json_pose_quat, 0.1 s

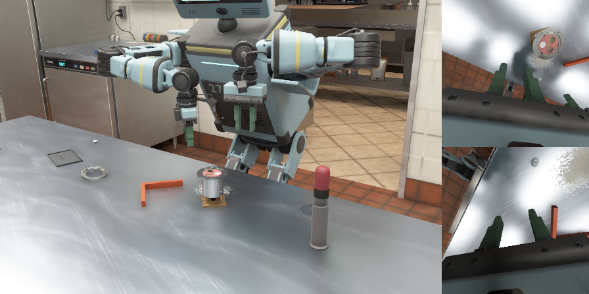R 346 -4 117, 0 0 -100, 64 77 0, 46. L 419 281 235, 1 -1 -100, 28 -96 1, 30. Base. Camera 1439 1007 630, -73 -59 -34, -62 79 -3
{"right": {"position": [0.346, -0.004, 0.117], "rotation": [0.001, -0.343, -0.939, 0.002], "gripper": 0.046}, "left": {"position": [0.419, 0.281, 0.235], "rotation": [0.004, 0.990, 0.144, 0.002], "gripper": 0.030}, "base": [0.000, 0.000, 0.000]}

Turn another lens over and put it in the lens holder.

{"right": {"position": [0.337, 0.041, 0.096], "rotation": [0.000, -0.343, -0.940, 0.000]}, "left": {"position": [0.411, 0.291, 0.248], "rotation": [0.004, 0.970, 0.244, 0.001]}}
